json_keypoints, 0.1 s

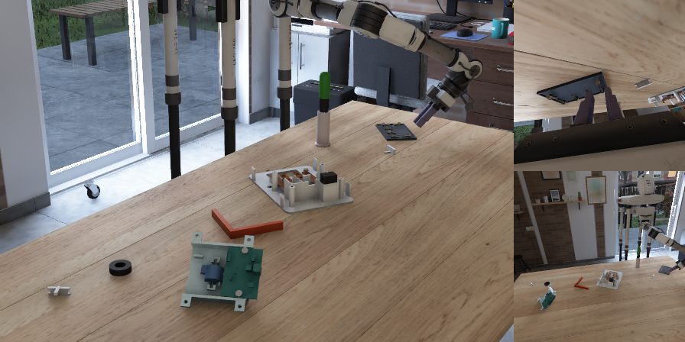R 705 63 55, -45 -46 -77, 65 -75 7, 20. Base. Camera 1671 -1985 779, -57 73 -37, 79 62 0
{"arm": {"points": [759.7, 118.0, 146.5, 692.2, 78.2, 53.4, 718.6, 47.7, 56.1]}, "base": [0.0, 0.0, 0.000]}

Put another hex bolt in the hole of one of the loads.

{"arm": {"points": [755.4, 113.5, 140.9, 687.7, 74.0, 47.8, 714.0, 43.4, 50.4]}, "base": [0.0, -0.2, 0.000]}
